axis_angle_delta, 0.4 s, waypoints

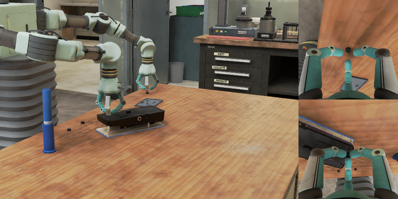R 531 -63 89, -1 -1 -100, -71 -70 1, 11, tips 0 -14 131, 11 7 131, -12 7 130. L 459 638 19, 0 0 -100, 71 71 0, 28, tips 0 22 132, 19 -11 132, -19 -11 133. Base. Camera 1161 -1546 576, -29 92 -26, 95 30 0

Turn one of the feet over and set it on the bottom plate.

right position: 0.0 -0.1 -1.4; gripper: 0.0; thumb: 0.0 0.3 -0.1; index: -0.9 -0.4 -0.7; middle: 0.9 -0.3 -0.6
left position: 0.0 0.0 0.0; gripper: 2.8; thumb: 0.0 -0.1 -0.1; index: 0.0 0.0 0.0; middle: 0.0 0.0 0.0
base: 0.0 0.0 0.0
